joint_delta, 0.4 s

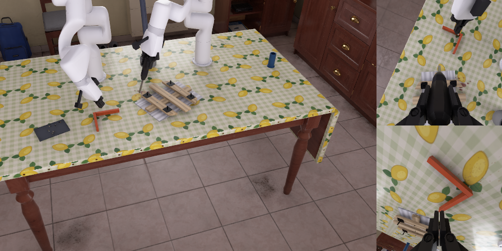R joints -10 2 -3 137 29 51 18, 458 -348 870, -1 39 -92, -78 -58 -24, 2. L joints 29 8 17 103 8 52 -26, 456 -101 1053, 10 -32 -94, -92 -38 3, 31. Camera 1942 -414 1961, -72 25 -65, 31 95 3

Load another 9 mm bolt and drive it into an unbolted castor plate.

R527521525467569586651498 L501505501504504488498469
